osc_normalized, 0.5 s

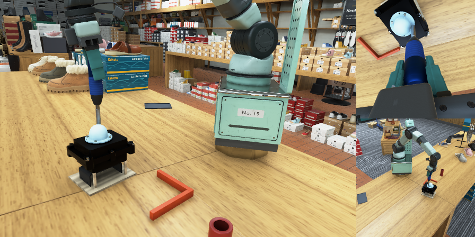R 402 285 287, -15 -13 -98, 64 -77 0, 34. Camera 81 870 389, 17 -93 -32, -98 -19 4

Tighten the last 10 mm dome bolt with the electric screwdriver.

[0.004, -0.005, 0.027, 0.000, 0.000, 0.000, 0.49]
